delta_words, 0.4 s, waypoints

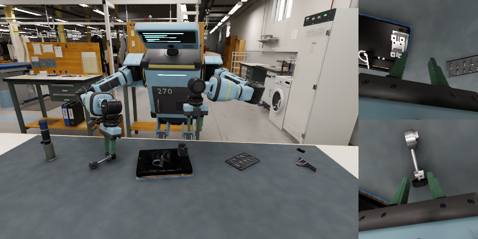R -326 448 822, -12 98 -12, -75 -1 66, 38. L 79 358 879, 0 100 -2, 99 0 12, 45. Base. Camera 1271, 0 33 94, 100 -1 0

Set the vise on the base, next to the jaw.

R left 4 down 31 near 4 tipaway 0 L right 0 tipaway 0 B500500500
